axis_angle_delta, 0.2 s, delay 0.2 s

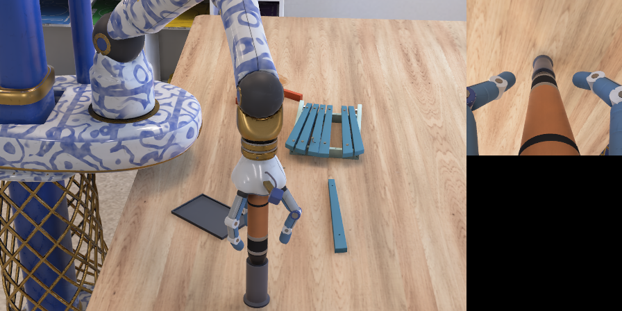R 381 -463 145, 0 -7 -100, -98 18 -1, 76, tips 0 -46 147, 39 23 147, -40 23 146. Base. Camera 415 -1570 903, -6 87 -48, 100 7 0

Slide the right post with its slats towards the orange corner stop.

position: -0.1 0.0 4.9; gripper: 7.6; thumb: 0.0 0.0 0.0; index: 0.0 0.0 0.0; middle: 0.0 0.0 0.0
